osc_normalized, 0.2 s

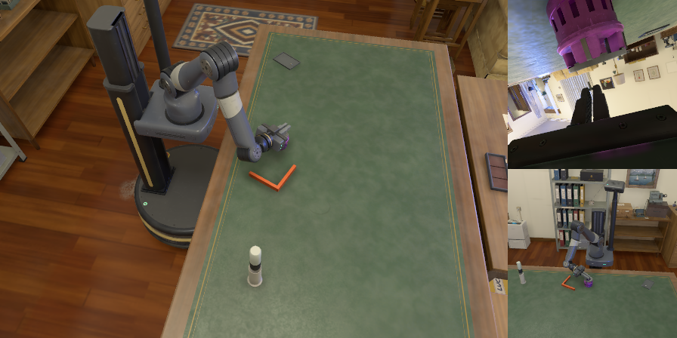R 490 -59 106, 48 85 -23, -86 50 5, 6. Base. Camera 552 -1080 1205, -11 58 -80, 98 19 0

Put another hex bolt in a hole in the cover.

[0.003, -0.054, -0.061, 0.023, -0.013, -0.052, 1.00, 0.000, 0.000, 0.000]
